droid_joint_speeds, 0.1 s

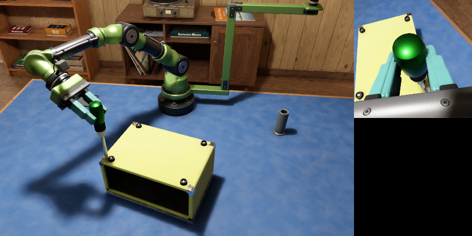R joints 38 45 4 48 10 126 36, 509 -148 317, 30 80 -53, 94 -35 1, 37. Camera 1140 166 814, -78 -11 -61, -13 99 -1

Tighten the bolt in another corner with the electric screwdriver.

[0.00, 0.00, 0.00, 0.04, 0.01, -0.03, -0.01, 1.00]
